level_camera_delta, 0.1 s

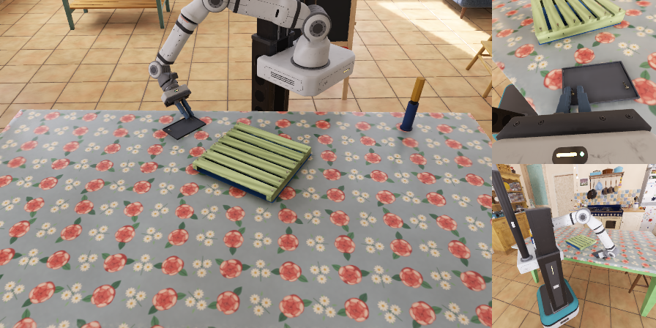R -234 890 1383, 54 62 -57, -73 1 -69, 12. Base. Camera 1672, 0 64 77, 100 0 0

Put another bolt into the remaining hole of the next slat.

R502496502 B500500500
